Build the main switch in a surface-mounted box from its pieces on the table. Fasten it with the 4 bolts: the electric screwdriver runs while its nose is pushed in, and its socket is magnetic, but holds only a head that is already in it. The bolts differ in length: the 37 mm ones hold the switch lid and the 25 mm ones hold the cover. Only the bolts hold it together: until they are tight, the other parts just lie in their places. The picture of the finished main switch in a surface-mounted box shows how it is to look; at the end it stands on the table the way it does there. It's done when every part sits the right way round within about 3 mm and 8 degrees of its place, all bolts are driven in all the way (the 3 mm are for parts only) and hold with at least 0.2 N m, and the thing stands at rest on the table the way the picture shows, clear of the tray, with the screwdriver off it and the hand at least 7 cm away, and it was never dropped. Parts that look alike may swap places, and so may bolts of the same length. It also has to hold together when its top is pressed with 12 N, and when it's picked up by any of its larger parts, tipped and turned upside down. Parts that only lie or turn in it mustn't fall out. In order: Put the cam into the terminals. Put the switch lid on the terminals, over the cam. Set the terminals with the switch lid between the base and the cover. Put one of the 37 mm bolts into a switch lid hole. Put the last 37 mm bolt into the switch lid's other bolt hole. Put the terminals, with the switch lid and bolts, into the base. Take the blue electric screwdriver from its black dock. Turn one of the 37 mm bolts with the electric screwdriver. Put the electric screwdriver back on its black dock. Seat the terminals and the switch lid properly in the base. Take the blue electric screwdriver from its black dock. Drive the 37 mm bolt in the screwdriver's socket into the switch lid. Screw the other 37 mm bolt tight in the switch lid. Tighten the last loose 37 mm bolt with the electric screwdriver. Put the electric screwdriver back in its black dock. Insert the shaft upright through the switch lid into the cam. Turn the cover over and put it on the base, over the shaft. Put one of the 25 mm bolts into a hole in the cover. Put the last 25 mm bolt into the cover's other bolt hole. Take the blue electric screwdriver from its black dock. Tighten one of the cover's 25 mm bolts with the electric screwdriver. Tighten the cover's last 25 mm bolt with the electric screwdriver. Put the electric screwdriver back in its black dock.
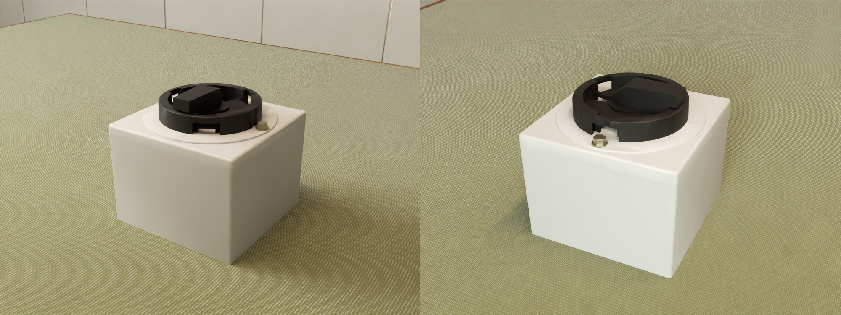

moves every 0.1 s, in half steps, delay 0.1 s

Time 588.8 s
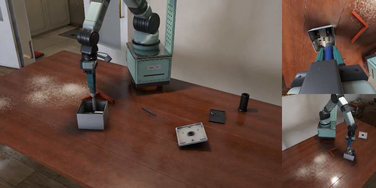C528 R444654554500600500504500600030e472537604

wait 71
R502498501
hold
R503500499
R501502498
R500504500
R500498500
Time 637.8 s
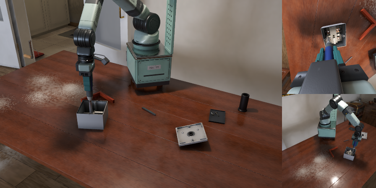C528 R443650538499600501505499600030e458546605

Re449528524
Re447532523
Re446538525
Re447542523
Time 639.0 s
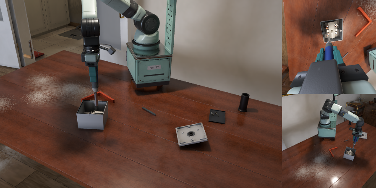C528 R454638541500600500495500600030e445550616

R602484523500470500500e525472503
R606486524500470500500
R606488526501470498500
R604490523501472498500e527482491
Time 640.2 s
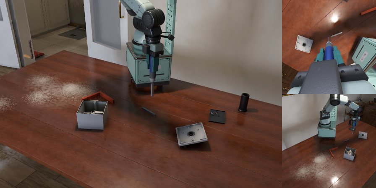C528 R520633555501600500440500580030e466539606

R605496521501474498500e547504460
R605498521498476499500
R609498523499476497500e556508457
R604498523501476498500
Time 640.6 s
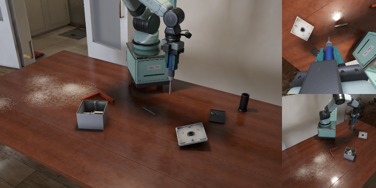C528 R539633559501600500428501570030e475539600

R604498523501474498500e563516457
R602500523498476499500
R603500521498476499500e569518462
R606500520501474498500
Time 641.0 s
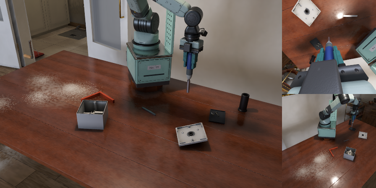C528 R564633564502600500416501554030e492543589

R606500520501474498500
R605500521499474497500e579526471
R604500523498474499500
R604502525498474499500
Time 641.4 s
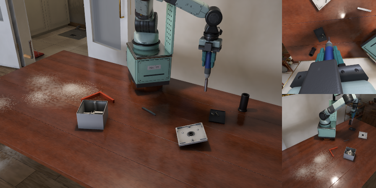C528 R586633568502600500407502537030e508548582

R604502523499474497500e587532483
R602504523499474497500
R606506524501472498500
R606508524498470499500e594544498
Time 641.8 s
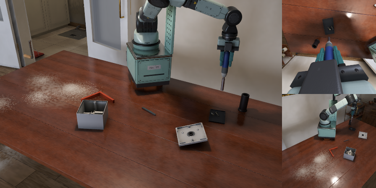C528 R607634573503600500402503518030e527555580

R606510524498470499500
R602516525499470497500
R592518521499474497500e583548513
R575522517498480499500e567554508
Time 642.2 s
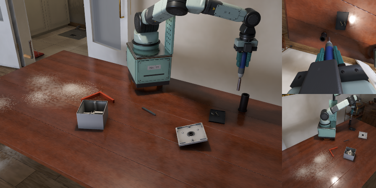C528 R628637577503600500400503497030e546565581

R551518512498488499500e546548502
R526512505501494498500
hold
R500498500
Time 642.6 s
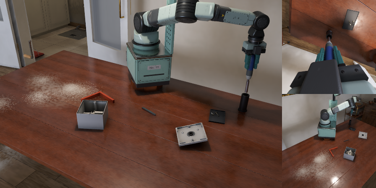C528 R635640579504600501400504492030e552572582

hold
hold
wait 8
Re499512496
Re500524489
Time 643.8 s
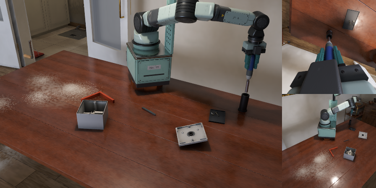C528 R635640579504600500400504492030e552573581

Re498528487
R500508500
R500520500497500501500
R501526498
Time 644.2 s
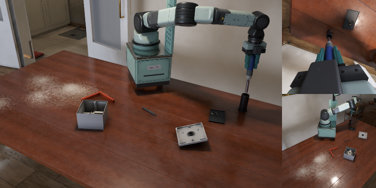C528 R635641579504600500400504492030e552577579

R500528500e504518495
R502536501
R504548499501500503500
R504558499501500504500e517536500
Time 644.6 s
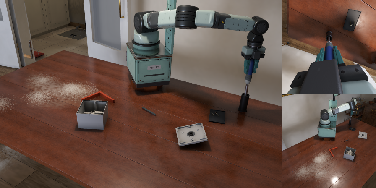C528 R636649579503600499400503492030e553581579

R504564501499500504500e515554495
R504556501
R502546501e506538496
R500532500500500500500
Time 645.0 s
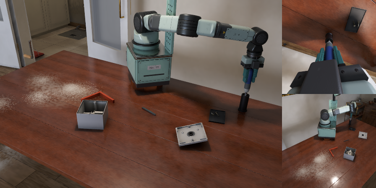C528 R637661579501600499400501492030e556591578

R498522499e501524496
R500510500
R500504500
hold
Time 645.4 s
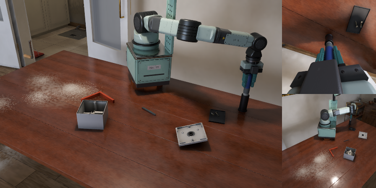C528 R636665579501600499400500492030e556594577

hold
hold
R501500503502500501519
hold
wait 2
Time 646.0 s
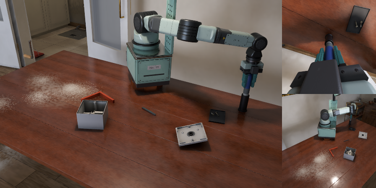C528 R637665579500600499400500492046e556594577

hold
hold
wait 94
R500482500499500497500
R500456500
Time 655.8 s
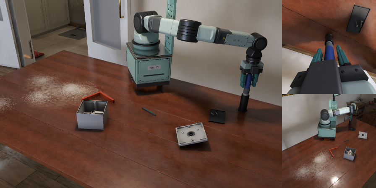C528 R637665579500600499400500492049e556593577

R501426498499500496500e487464500
R501408498502500494500
R499406497502500494500
R496420501501500496494e486462503
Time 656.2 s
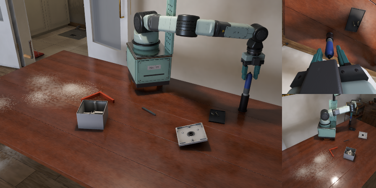C528 R637649579504600499400504492049e552584577

R482442498502498501500
R465464496503494503500
R437482492507488509500
R412496489512484513500e438498471
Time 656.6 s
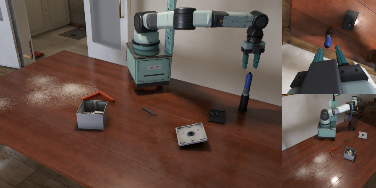C528 R631638578504600501401504489043e546579576

R395506485516482514500
R393512484516482514500e424512468
R388516485516482514500
R388522487514482514500e420516473
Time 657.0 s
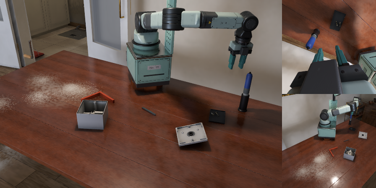C528 R613639576495599510403497478043e535580570

R390526487515484512500
R390526487515484512500e420520481
R392528488517484513500
R390530485517484513500e423524489
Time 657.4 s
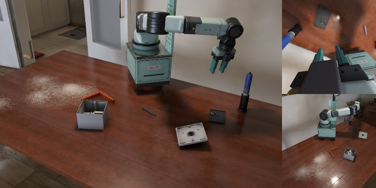C528 R590644573485597519406492466043e518583566

R394532487516486510500
R394534487516486510500
R396536487516486510500e433500503
R395540489517486511500
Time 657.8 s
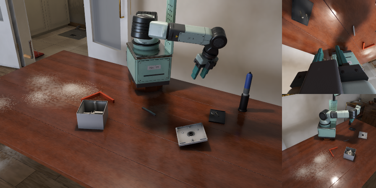C528 R565651571474592529412490453043e498587565

R397542490518486509500
R400544489516486508500e448500509
R402548488516486508500
R404552488518486509500
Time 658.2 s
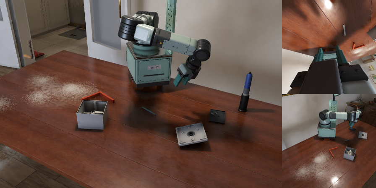C528 R546659569467587536417491445043e489588566

R407558492521486508500e466518505
R411564493521484508500
R421572495519486507500
R435578497517488506500
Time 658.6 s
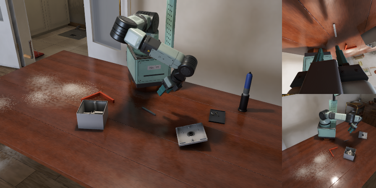C528 R526671567458579544424496435043e481592567

R451572499511492504500
R468560501508494503500
R483536500
R495516502502498501500
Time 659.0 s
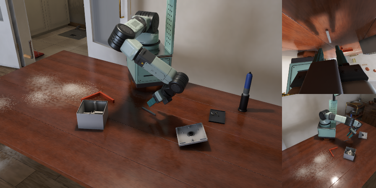C528 R516686567453574549428500430043e479601567

hold
hold
hold
hold
hold
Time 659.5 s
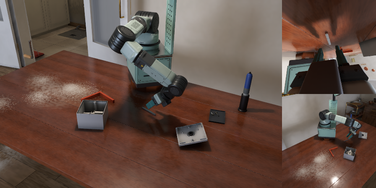C528 R515688567452573549429500430043e479602567

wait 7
R498500499500500500478
R495512502
R488528509
R484540513e490528503
R484544513
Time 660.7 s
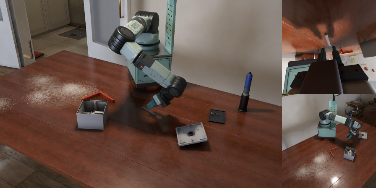C528 R514690568452573549429500430020e479603567

R488534510
R493520506
R497512503
R497508501
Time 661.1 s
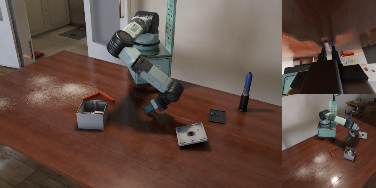C528 R511697570452573549429500430021e478608567

R497504501
hold
hold
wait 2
R500502500
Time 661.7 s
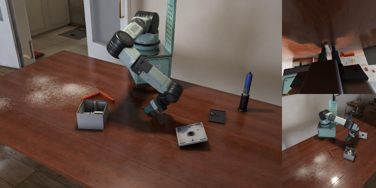C528 R511698570452573549429500430021e477608567

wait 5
R500502500500500500480
hold
hold
hold
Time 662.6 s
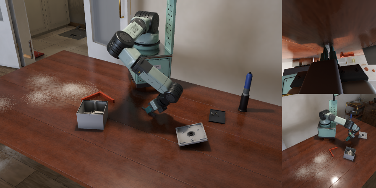C528 R511698570452573549429500430008e478608567

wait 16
R499486502499498497500
R497464501498498493500e478476507
R489440496497498486500
R477424492496494475500
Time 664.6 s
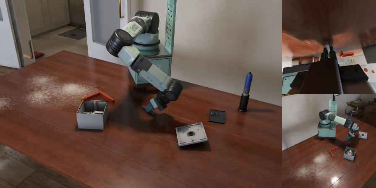C528 R510694570454575547430502429008e473603569

R465416485494490464500e402432553
R451418482491488454500
R440428478490488452500
R432438475488488451500e384468600
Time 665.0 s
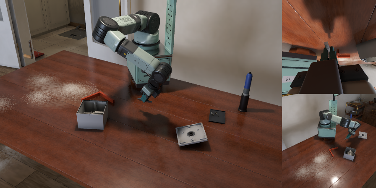C528 R504679568470586541436514425008e457593579

R427448473487486453500
R421458471485486454500e405506608
R419466470482484455500
R415474469480484455500
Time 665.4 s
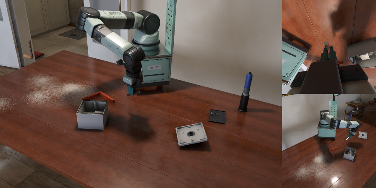C528 R487666562502596529453527416008e431590606

R412480468480484455500e443548592
R414486468480486456500
R410494467478486456500e467570567
R410502467473484456500
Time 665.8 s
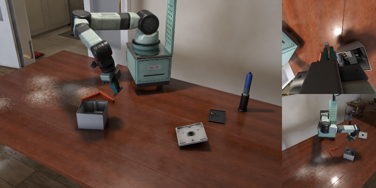C528 R471663556527594518469527409008e423597620

R413516470472484456500
R419524472470486455500e497586525
R432536475473488458500
R446548480474490465500
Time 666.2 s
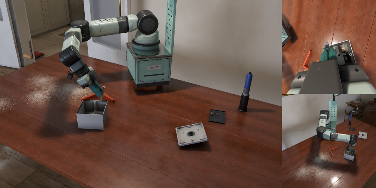C528 R450666549559581503488513402008e420618628

R462552486480492473500
R476548491485494482500e510532491
R489534496491496490500
hold
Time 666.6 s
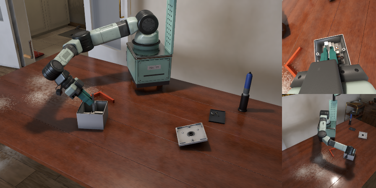C528 R443676546572569497494501400008e422627627

R500504500
hold
hold
hold
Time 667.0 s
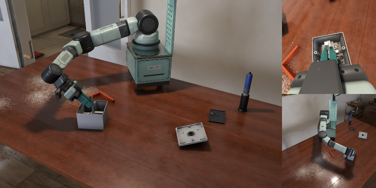C528 R443677546573568496495500400008e422627627

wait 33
R500502500501500503500
R500504500500500506500
R500504500500500506500
R499504502500500506500
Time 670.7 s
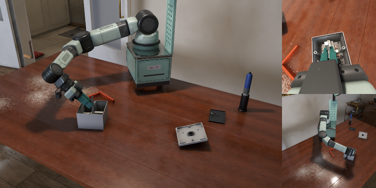C528 R443678546571571496495500400008e422626627

R499504502500500506500
R500504500499500508500
R500504500500500506500
R500504500502500507500
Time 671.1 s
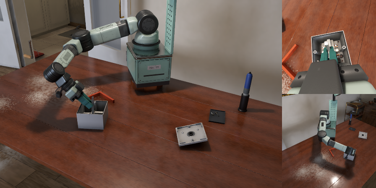C528 R443678546567574496495500400008e422625628

R500506500502500507500
R503504499500500506500
R502504501500500506500
R499506502499500508500
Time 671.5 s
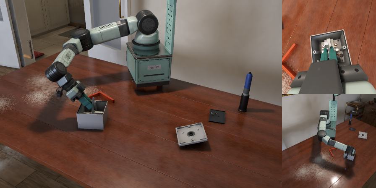C528 R443679546563577496495500400008e421624628

R499506502499500508500
R500500500501500498500
hold
hold
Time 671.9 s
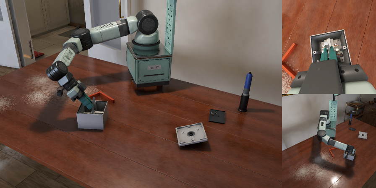C528 R443679546563577496495500400008e421624628

hold
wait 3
R500500500501500504500
R501502503500500511500
R499504504500502513500
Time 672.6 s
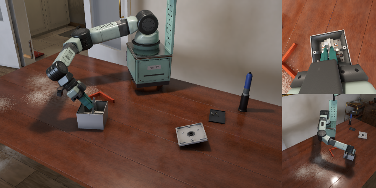C528 R443679547560580497495500400008e421622629

hold
R495504502
R496502501
R496502501
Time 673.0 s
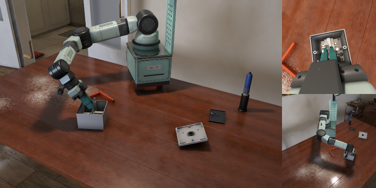C528 R443679547559581496494499400008e420621630

R496502499
R497502497
R499502496
hold
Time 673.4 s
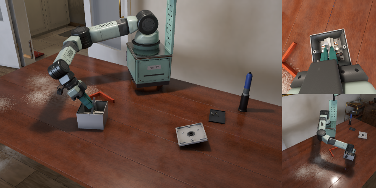C528 R443679547558581496494500400008e420621629

R503502499
hold
R504500501
R503500503
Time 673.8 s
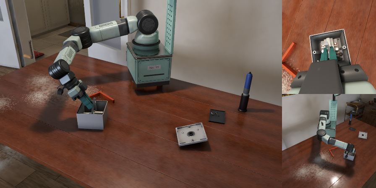C528 R443679546558581496494500400008e420621629

R501502504
hold
R497500503
R495500502
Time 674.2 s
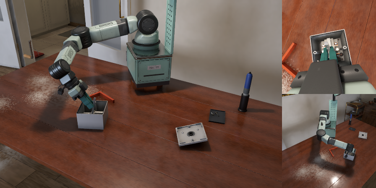C528 R443679547558581496494499400008e420621630

R493502502
R496502499
R501502498
R503502497
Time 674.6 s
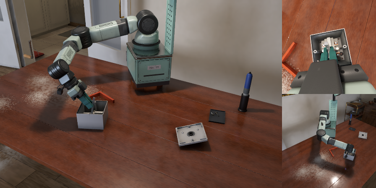C528 R443679547558581496494500400008e420621630

hold
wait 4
R501504498
R501508498
R501514498
